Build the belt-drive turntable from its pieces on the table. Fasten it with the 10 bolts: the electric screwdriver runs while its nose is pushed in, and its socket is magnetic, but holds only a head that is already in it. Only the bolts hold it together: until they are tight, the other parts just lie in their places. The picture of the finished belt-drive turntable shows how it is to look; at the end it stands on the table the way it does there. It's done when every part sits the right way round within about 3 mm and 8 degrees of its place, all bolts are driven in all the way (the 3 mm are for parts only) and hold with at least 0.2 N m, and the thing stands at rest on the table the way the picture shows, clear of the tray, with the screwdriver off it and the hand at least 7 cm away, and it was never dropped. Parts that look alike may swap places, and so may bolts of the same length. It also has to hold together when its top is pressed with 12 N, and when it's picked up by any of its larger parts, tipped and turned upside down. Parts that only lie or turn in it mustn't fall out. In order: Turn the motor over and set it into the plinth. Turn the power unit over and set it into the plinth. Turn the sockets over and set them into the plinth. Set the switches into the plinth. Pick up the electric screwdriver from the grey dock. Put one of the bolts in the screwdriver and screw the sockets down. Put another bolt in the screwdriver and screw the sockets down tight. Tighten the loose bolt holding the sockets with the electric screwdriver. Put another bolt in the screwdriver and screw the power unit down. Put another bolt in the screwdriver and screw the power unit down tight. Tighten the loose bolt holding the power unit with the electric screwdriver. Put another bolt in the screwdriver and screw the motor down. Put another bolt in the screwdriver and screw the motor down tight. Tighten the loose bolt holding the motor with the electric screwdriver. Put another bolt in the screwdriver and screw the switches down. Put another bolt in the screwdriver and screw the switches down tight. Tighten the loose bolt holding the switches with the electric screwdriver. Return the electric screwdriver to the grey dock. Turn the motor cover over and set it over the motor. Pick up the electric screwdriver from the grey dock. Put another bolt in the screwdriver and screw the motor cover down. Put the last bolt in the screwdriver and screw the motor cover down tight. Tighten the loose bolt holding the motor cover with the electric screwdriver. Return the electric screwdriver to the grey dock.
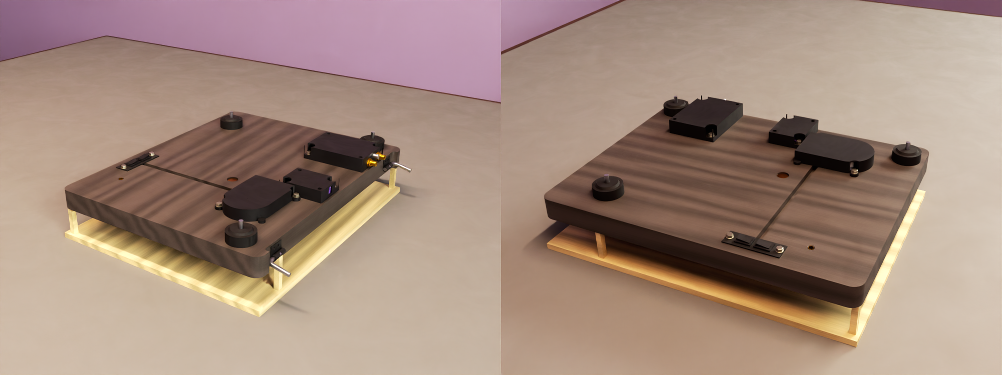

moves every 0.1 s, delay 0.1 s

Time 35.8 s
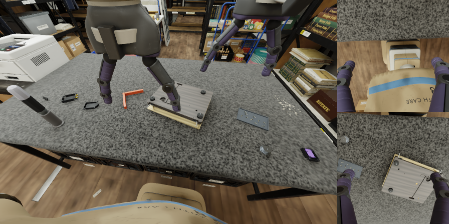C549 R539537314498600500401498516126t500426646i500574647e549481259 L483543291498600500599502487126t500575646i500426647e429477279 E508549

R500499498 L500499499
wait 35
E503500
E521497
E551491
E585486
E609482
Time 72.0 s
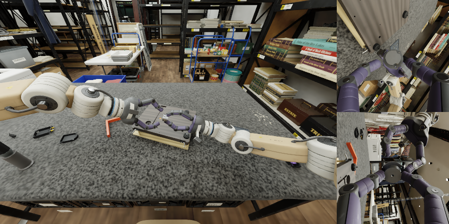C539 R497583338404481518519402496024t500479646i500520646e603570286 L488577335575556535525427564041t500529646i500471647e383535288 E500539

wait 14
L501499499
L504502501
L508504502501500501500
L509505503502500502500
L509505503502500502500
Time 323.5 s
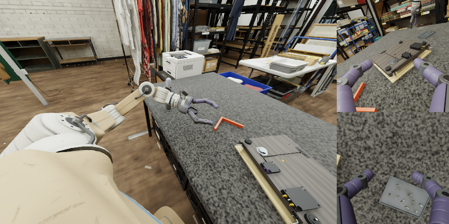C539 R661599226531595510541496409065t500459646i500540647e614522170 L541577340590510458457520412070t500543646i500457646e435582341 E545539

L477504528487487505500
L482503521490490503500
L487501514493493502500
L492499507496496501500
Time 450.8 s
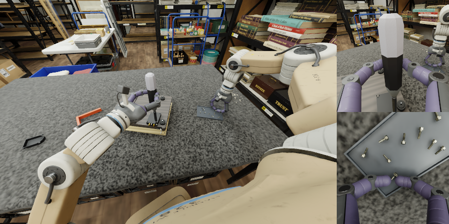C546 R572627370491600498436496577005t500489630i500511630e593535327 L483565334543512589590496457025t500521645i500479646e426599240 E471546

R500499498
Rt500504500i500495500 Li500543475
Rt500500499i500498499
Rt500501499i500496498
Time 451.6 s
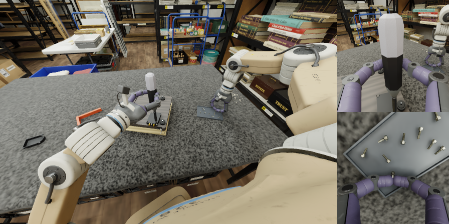C546 R572627371491600498436496577000t500493629i500507630e593535327 L483565334543512589590496457025t500521645i500479646e426599240 E471546

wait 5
Re499517501
hold
R501497497
R500493498
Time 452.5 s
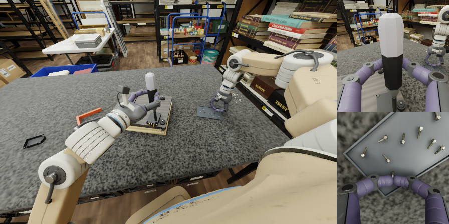C546 R572627371491600498436496577000t500493629i500507630e593540327 L483565334543512589590496457025t500521645i500479646e426599240 E471546

R499489498
R499485498e497490501
R499486498 Le500500503
R499491499e496494502
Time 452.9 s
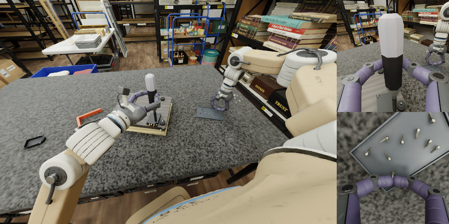C546 R572624371491600498436496577000t500493630i500507630e594538326 L482566334543512589590496457025t500521645i500479646e425600239 E471546

hold
hold
hold
hold
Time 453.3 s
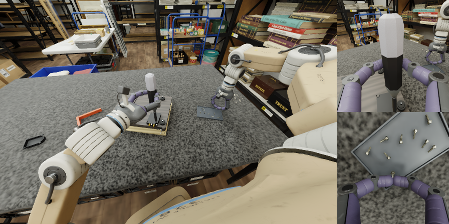C546 R572622371491600498436496577000t500493630i500507630e594536326 L483565334543512589590496457025t500521645i500479646e425600240 E471546

hold
hold
hold
hold
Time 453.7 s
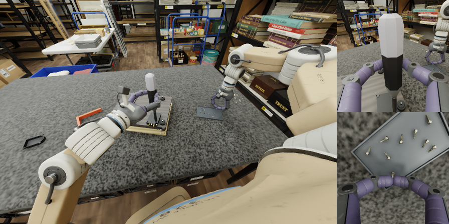C546 R572622371491600498436496577000t500493630i500507630e594536326 L483565334543512589590496457025t500521645i500479646e425600240 E471546

hold
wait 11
R500497498 L499497498
R499493497 L499494498
R497488497501497500500 L499489498
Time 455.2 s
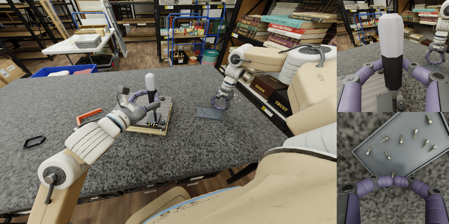C546 R572622370491600498436496577000t500493630i500507630e594536326 L482565334543512589590496457025t500521645i500479646e425600240 E471546

R491486499502488499500e495490501 L498484499
R483486499504479499500 L493483500499499500500e500491514
R476485499506471499500 L479489506497497498500
R472485499506467499500 L466493511496497497500
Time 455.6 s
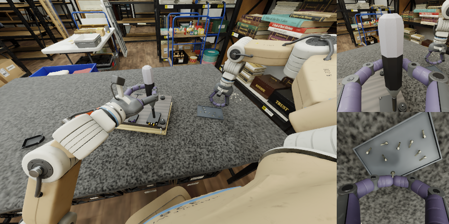C546 R567615371492600501420494560000t500493630i500506630e593531326 L480559334542513590591495458025t500521645i500479646e426597244 E471546

R472486498506466498500 L459499515494496497500
R471485498507466498500 L458498516494495496500
R472486498507466498500 L458499514494495495500
R471486497507465498500 L457499513494496494500
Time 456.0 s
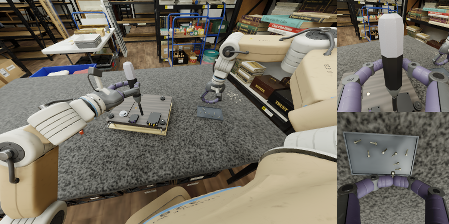C546 R555610372494600507401493512000t500493630i500506630e590527327 L463559342537518591593487465025t500521645i500479646e421592247 E471546

R471487497506466498500 L456499512494497492500e478487504
R471487497507467497500 L455500510495497491500
R470487496507466497500 L454499508495497489500
R470487495507467497500 L456499506495498487500
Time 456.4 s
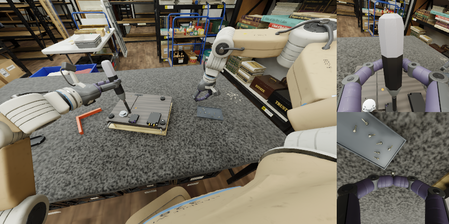C546 R543605372493599514408499460000t500493630i500506630e586523328 L444560348536522591591472471025t500521645i500479646e412587249 E471546

R470488495507467496500 L457499505495499486500
R471489494507467496500 L459499504496500485500
R470489493508467496500e483489502 L461499502497500484500
R471489493508469495500 L464499500498501483500
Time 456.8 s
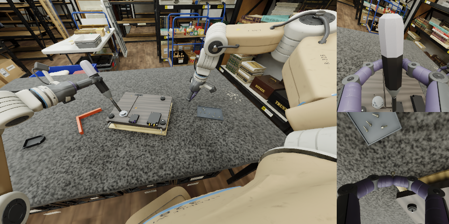C546 R529601372490597520440510421000t500493630i500506630e580520329 L426561351540520590583451474025t500521645i500479646e404582249 E471546

R470490492508468495500 L465500499499502482500
R471491492508469495500 L467501499500502483500i500544474
R471492492508468495500 L474502498500502485500
R470493491509468495500 L482503496500501489500
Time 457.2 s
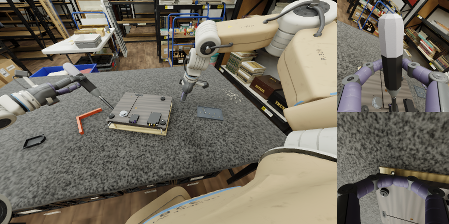C546 R517598370488596526479523405000t500493630i500506630e574516330 L413561351546511588568432473025t500521645i500479646e398579247 E471546

R470493490510469495500 L494505495500500494500
R471493489509469494500 L504506495
R471494490510469494500 L506503497500500499500
R471494489510469494500
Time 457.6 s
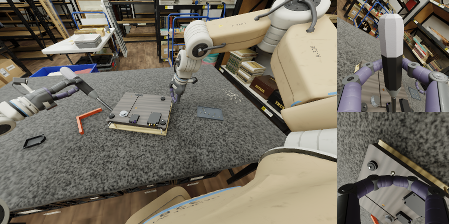C546 R503595367482593532528535411000t500493630i500506630e567513330 L409564350548506587560425472025t500521645i500479646e397580246 E471546

R471495488511469494500
R470496487511469494500
R471497486512469494500
R471496486512469494500
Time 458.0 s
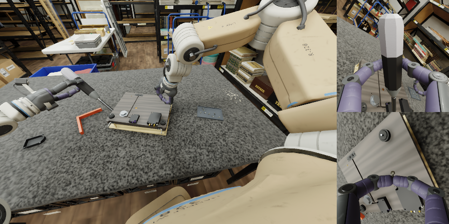C546 R487593362474589537572543445000t500493630i500506630e559511330 L410565350548506587560425472025t500521645i500479646e398580246 E471546

R471497485512469494500e480496496
R470498484514469494500
R471499482514469494500
R470499481514469494500 L501497498
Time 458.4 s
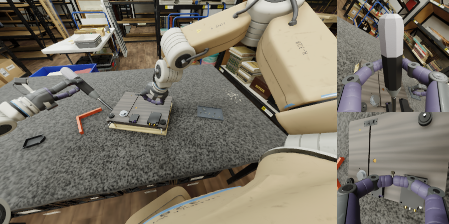C546 R473592355465585540591540494000t500493630i500506630e551509328 L410564350548506587560425472025t500521645i500479646e398580246 E471546

R471500481515469494500
R471500481516468494500
R471500480517468495500
R471501479518468495500e481501495
